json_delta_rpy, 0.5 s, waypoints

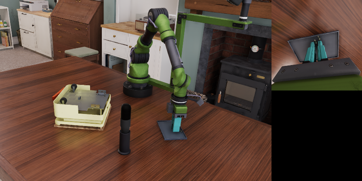R 199 385 777, 0 0 -100, 67 75 0, 11. Camera 1057 870 1362, -70 -59 -40, -66 75 5

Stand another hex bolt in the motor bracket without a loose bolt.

{"arm": {"position": {"x": 0.8, "y": -0.3, "z": -2.3}, "grip": 0.00}}
